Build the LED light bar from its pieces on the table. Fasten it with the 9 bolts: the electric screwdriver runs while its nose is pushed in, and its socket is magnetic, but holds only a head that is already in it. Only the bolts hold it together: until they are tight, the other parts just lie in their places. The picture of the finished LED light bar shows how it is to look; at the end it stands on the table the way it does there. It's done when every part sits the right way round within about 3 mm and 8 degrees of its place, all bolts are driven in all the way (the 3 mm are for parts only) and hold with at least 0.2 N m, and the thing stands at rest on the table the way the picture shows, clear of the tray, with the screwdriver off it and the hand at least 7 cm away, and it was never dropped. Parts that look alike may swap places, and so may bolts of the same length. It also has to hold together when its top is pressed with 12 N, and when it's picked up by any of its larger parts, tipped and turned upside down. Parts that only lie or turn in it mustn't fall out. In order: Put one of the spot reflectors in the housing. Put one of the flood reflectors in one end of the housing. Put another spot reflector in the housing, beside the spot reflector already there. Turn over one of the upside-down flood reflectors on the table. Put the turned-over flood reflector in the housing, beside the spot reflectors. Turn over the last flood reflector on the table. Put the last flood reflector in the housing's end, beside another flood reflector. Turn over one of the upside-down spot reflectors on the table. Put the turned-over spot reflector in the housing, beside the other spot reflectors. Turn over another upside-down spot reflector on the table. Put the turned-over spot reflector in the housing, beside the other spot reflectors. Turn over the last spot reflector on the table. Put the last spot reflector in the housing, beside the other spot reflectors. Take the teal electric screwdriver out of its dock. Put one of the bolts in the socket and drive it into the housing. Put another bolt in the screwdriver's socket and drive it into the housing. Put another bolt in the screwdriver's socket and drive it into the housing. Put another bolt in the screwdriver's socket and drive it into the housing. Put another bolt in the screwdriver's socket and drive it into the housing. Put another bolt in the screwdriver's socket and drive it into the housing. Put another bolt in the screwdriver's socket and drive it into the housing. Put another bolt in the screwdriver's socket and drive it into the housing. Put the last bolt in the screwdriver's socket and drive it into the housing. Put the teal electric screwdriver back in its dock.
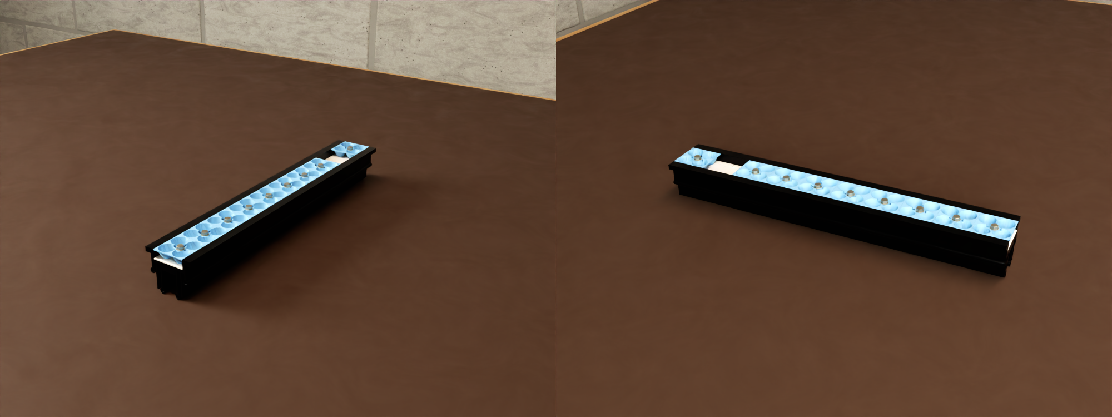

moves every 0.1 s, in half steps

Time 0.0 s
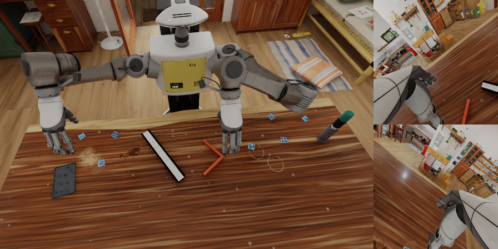C556 R401642334500600500511500401103t509490633i525612635m507613635r489613631e347646406 L530651335501600501490499600104t509510633i525388635m506387635r489387631e605643375

R501498504 L503498503
hold
L501498502
R503498501
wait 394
R501496504
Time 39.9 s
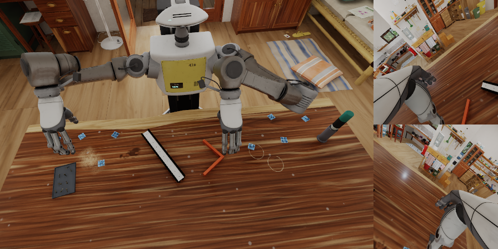C556 R401642334500600500511500401103t509490633i525612635m507613635r489613631e347646405 L529650335501600501490499600104t509510633i525388635m506387635r489387631e604643375

R501490504 L503492503
R501482504e501486497 L503482503
R503472501e501474497 L501472504
R503464503e501466497 L501464504e500466500
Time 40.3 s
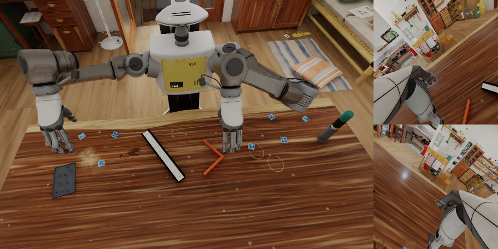C556 R401639334500600500511500401103t509490633i525612635m507613635r489613631e347643405 L530647335501600501490499600104t509510633i525388635m506387635r489387631e604640375

R501456504e501460496 L501458502e502460499
R501450504e501452496 L503450501e502452499
R501442502e501444496 L503442501e499446498
R503436501e501438496 L503436503e499440498
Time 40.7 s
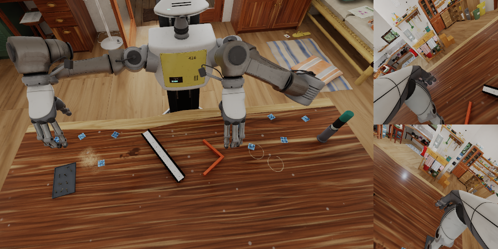C556 R400629334500600500511500401103t509490633i525612635m507613635r489613631e347633406 L529637335501600501490499600104t509510633i525388635m506387635r489387631e604629375

R503430503e499434496 L501432504e501434497
R501426504e499430496 L501428504e501430497
R501422504e496426495 L503424503e503426495
R501420504e496424493 L503420501e502424493
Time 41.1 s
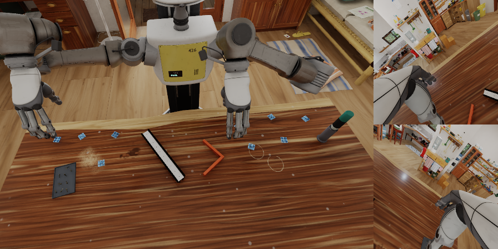C556 R401614334500600500511500401103t509490633i525612635m507613635r489613631e348618406 L529622335501600501490499600104t509510633i525388635m506387635r489387631e604615376

R503420503e494422494 L503420501e503422491
R503420501e491422492 L501422504e505420488
R503422503e489422491 L503422503e507420487
R501424504e486424490 L503424503e507422483
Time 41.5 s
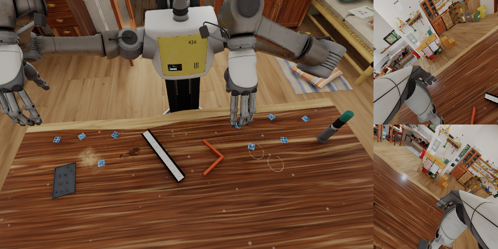C556 R401597334500600500511500401103t509490633i525612635m507613635r489613631e349602406 L529606335501600501490499599104t509510633i525388635m506387635r489387631e604599377

R501428504e484426488 L503428503e509426481
R501432502e481430487 L503432503e510428478
R503438503e481434485 L503438503e510432478
R503444503e479438486 L503444503e511436475
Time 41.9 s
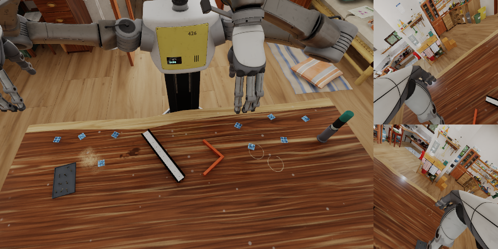C556 R401583334500600500511500401103t509490633i525612635m507613635r489613631e350588407 L529591335501600501490499600104t509510633i525388635m506387635r489387631e603585378

R501450504e479446486 L503452503e512444473
R501458504e478454484 L503460503e512452473
R503468503e478462484 L501468502e512460473
R503478501e478472484 L501478502e511470474
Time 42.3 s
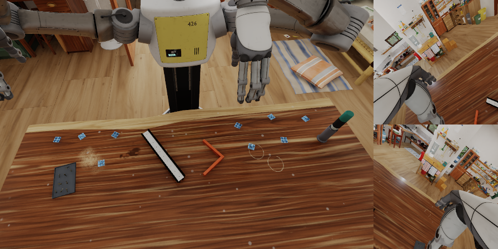C556 R401574334500600500511500401103t509490633i525612635m507613635r489613631e350580407 L529583335501600501490499600104t509510633i525388635m506387635r489387631e603576378

R503486501e480482483 L503486503e509480476
Re484492484 L503494503e510490478
Re487496485 Le507496483
R501498504e490498488 Le504498486
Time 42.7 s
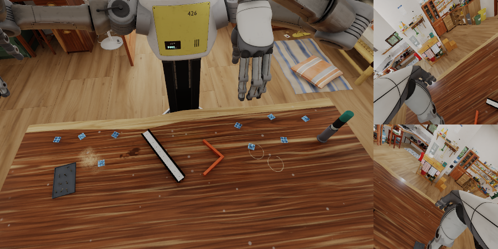C556 R401573334500600499511499401103t509490633i525612635m507613635r489613631e348577406 L529581335500600501490499600104t509510633i525388635m506387635r489387631e604574376

hold
hold
hold
hold
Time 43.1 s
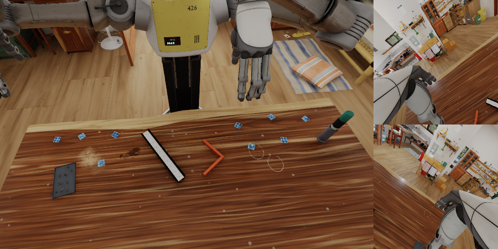C556 R400573334500600500511500401103t509490633i525612635m507613635r489613631e347577406 L529582335501600501490499600104t509510633i525388635m506387635r489387631e604574376

hold
hold
B493495500
B481487500
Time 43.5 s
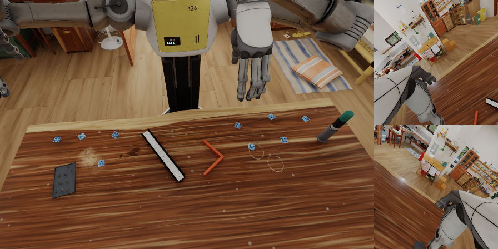C556 R400573334500600500511500401103t509490633i525612635m507613635r489613631e347577407 L529582336500600501490499599104t509510633i525388635m506387635r489387631e604574376

B468478501
B461473500
B460473500
B466477500
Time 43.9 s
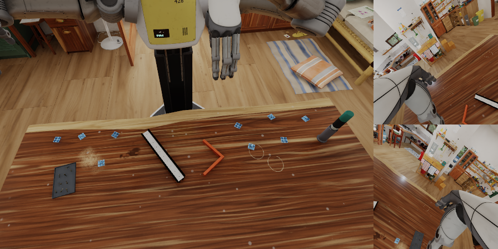C556 R388572350500600499511499401103t509490633i525612635m507613635r489613631e335577421 L516581351501600500490500600104t509510633i525388635m506387635r489387631e592573390

B478485500
hold
hold
hold
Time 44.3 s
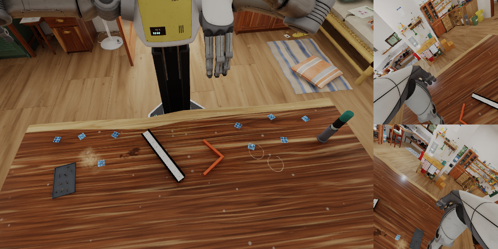C556 R385573352500600500511500401103t509490633i525612635m507613635r489613631e331577424 L514582354500600501490499599104t509510633i525388635m506387635r489387631e588574395

hold
hold
hold
hold
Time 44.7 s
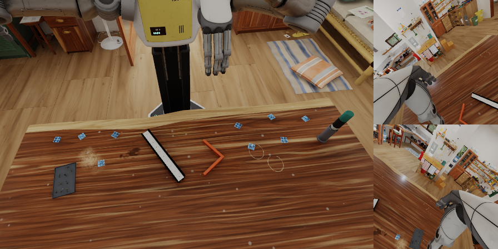C556 R383573354500600499511499401103t509490633i525612635m507613635r489613631e331577426 L512581356501600501490499600104t509510633i525388635m506387635r489387631e588573395

hold
hold
hold
hold
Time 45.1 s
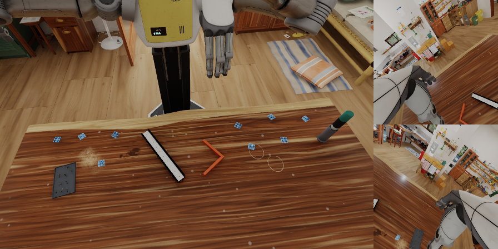C556 R384573353500600500511500401103t509490633i525612635m507613635r489613631e331577425 L513582354500600501490499599104t509510633i525388635m506387635r489387631e588574395

hold
hold
hold
hold
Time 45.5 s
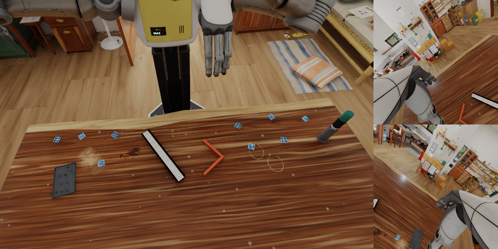C556 R384573353500600500511500401103t509490633i525612635m507613635r489613631e331577425 L513581355501600501490499600104t509510633i525388635m506387635r489387631e588574395

hold
hold
hold
hold
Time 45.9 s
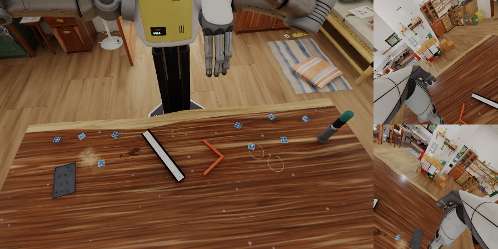C556 R384573353500600500511500401103t509490633i525612635m507613635r489613631e331577425 L513581355501600501490499600104t509510633i525388635m506387635r489387631e588574395

hold
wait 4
Li498500500m499509500r500503500
Li496500500m499532493r499526500
Li493500500m499556471r499558481
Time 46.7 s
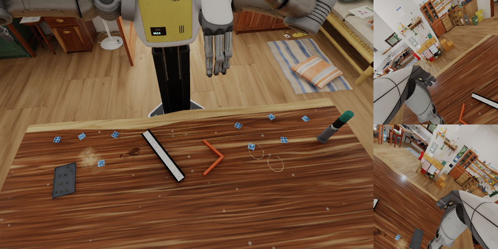C556 R384573353500600500511500401103t509490633i525612635m507613635r489613631e331577425 L513581355501600501490499600100t509510633i523388635m506399635r488394632e588574395

Li493500500m501552453r500563454
Lm502532454r501540446
Lr502514462
hold
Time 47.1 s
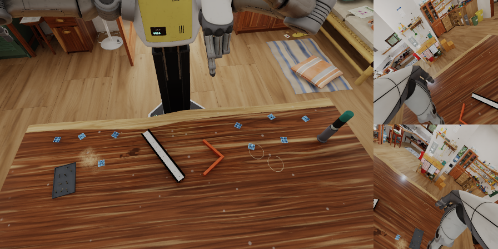C556 R384573353500600500511500401103t509490633i525612635m507613635r489613631e331577425 L513581355501600501490499599074t509510633i516388634m507452583r489456579e588574395

Lm500501497r501501493
hold
hold
hold
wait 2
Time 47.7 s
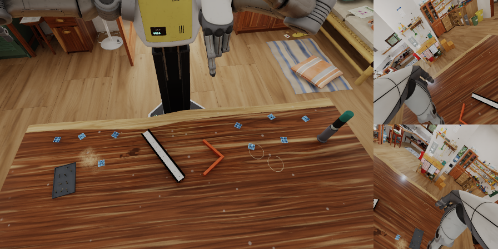C556 R384573353500600500511500401103t509490633i525612635m507613635r489613631e331577425 L513581355501600501490499600073t509510633i516388634m507453581r490457572e588574395

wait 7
L506502500502502499500
L515510495506506498500
L530522488510510497500
L545532482513516496500e522538510
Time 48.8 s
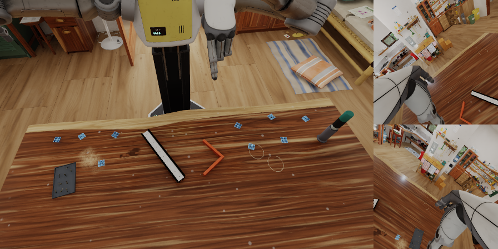C556 R384573353500600500511500401103t509490633i525612635m507613635r489613631e331577425 L515583354502600504493496600073t509510633i516388634m507453581r490457572e590575396

L558542477517522495500
L570554476519526494500e533556519
L582564474522530495500
L595576474522536497500e542570533
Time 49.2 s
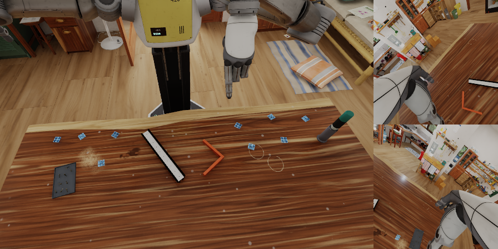C556 R384573353500600500511500401103t509490633i525612635m507613635r489613631e331577425 L529595349508598518512481597073t509510633i516388634m507453581r490457572e597586400

Re501500496 L610584476521538500500
L619594479519542500500e547574548
L630600486515544501500
L635612497513544502500e542574560
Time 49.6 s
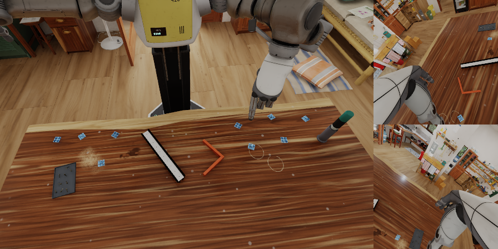C556 R384573353500600500511500401103t509490633i525612635m507613635r489613631e331578425 L554615344515595529540467585073t509510633i516388634m507453581r490457572e608601411

L640608504508542504500
L640610512504542505500e539556570
L639610523501540504500
L633604529499538504500
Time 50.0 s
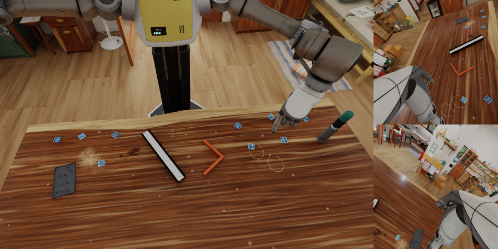C556 R384573353500600500511499401103t509490633i525612635m507613635r489613631e331577426 L583638347520594528565466568073t509510633i516388634m507453581r490457572e616612426

L627594535497534503500e527534565
L616584541494530502500
L604574543493526498500
L589560541493522498500
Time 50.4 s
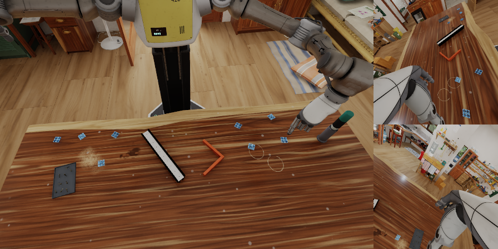C556 R384573353500600500511500401103t509490633i525612635m507613635r489613631e331578425 L609657354523595520579470553073t509510633i516388634m507453581r490457572e622618440

L570548536493518498500
L553534529495512497500
L534522521497508499500
L516510510
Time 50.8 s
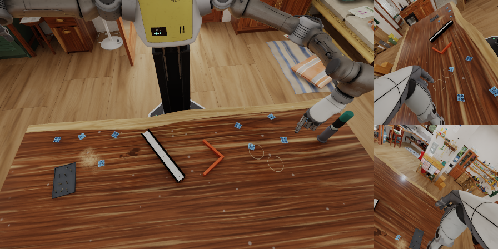C556 R384573353500600500511500401103t509490633i525612635m507613635r489613631e331578425 L621665360525596514584471546073t509510633i516388634m507453581r490457572e624619447

hold
L499498503
hold
hold
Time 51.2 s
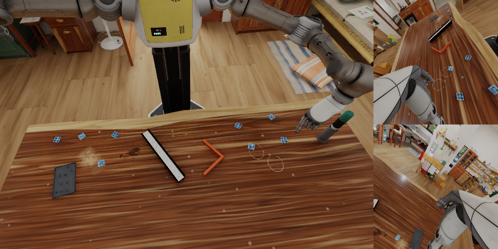C556 R384573353500600500511500401103t509490633i525612635m507613635r489613631e331578425 L621666360525596514584471545073t509510633i516388634m507453581r490457572e624619447

hold
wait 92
Ri499500500m500495500r500499500
Ri496500500m499469495r499481501
Ri493500500m499443473r499449488
